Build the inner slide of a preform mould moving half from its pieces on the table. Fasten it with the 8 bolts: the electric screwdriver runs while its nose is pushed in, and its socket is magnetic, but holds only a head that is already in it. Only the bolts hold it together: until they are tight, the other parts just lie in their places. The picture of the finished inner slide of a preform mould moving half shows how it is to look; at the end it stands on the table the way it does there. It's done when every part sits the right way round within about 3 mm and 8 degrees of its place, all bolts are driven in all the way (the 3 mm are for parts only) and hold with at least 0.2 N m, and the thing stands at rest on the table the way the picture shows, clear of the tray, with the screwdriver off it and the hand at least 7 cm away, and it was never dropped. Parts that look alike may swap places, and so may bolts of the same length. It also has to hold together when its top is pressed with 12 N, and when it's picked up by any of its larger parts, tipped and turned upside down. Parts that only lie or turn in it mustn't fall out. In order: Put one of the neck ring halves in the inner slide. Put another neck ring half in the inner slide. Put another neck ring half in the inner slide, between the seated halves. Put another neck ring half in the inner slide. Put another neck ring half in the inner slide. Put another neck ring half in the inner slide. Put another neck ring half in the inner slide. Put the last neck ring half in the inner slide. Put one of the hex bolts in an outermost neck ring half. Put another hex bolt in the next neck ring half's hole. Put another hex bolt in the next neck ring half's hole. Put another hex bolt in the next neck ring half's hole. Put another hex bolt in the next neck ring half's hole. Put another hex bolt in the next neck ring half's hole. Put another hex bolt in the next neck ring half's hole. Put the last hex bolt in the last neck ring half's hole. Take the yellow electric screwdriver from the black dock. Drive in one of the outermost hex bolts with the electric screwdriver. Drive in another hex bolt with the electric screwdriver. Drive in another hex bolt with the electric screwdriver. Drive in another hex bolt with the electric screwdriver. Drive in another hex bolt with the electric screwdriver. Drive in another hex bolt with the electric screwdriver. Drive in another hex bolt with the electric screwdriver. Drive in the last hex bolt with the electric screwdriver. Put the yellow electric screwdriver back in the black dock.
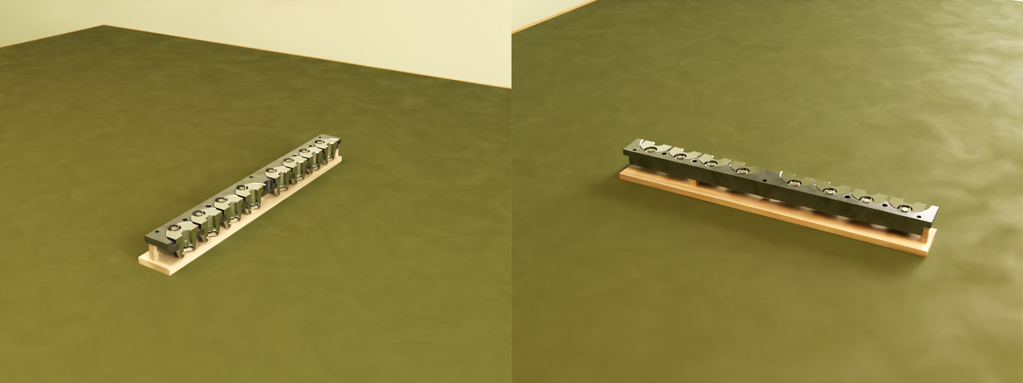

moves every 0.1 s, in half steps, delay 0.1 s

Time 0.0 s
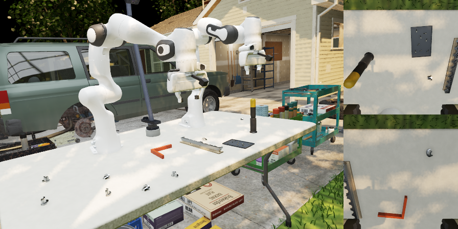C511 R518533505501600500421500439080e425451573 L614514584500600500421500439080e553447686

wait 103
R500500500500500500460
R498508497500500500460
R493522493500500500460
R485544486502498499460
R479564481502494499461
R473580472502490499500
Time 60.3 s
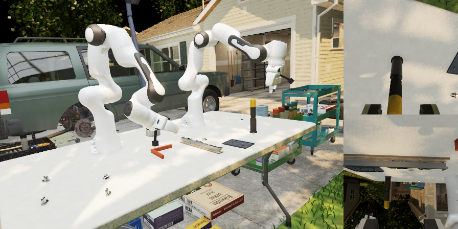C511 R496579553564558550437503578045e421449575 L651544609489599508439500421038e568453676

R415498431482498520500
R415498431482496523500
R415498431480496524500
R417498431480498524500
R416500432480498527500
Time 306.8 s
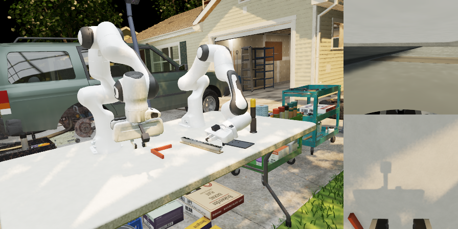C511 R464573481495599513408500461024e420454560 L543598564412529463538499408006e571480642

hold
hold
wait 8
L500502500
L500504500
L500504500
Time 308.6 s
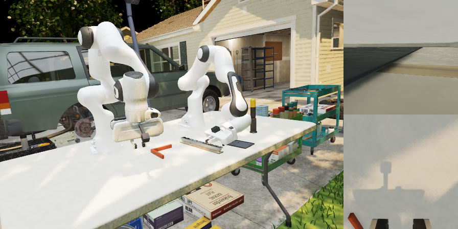C511 R464573481495599513408500461024e420454560 L543599564412529463538499408006e572481641

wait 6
L500502500
L500500500
L500498500
hold
L500500500
L500502500
L502504499
L502504499
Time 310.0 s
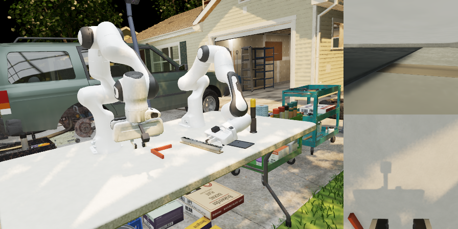C511 R464573481495599513408500461024e420454560 L543599564412529463538499408006e572481641

hold
L501506502
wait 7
L501502502
L501498502
hold
hold
hold
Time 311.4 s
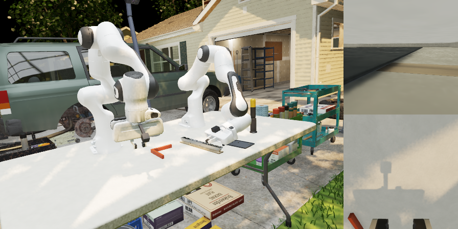C511 R464573481495599513408500461024e420454560 L543599564412529463539499408006e572481641

L500502500
L500504500
L500506500
hold
hold
hold
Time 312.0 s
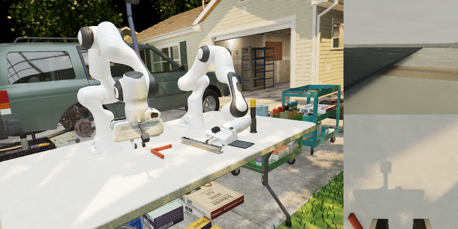C511 R464573481495599513408500461024e420454560 L543600564412529463538499408006e572482641

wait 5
L500500500500500500505
hold
hold
hold
hold
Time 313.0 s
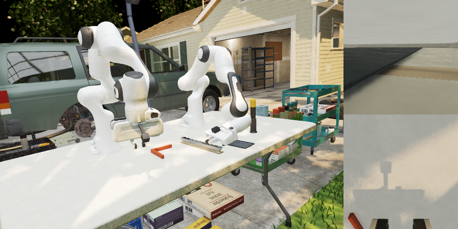C511 R464573481495599513408500461024e420454560 L543600564412529463539499408011e572481641

hold
hold
hold
hold
hold
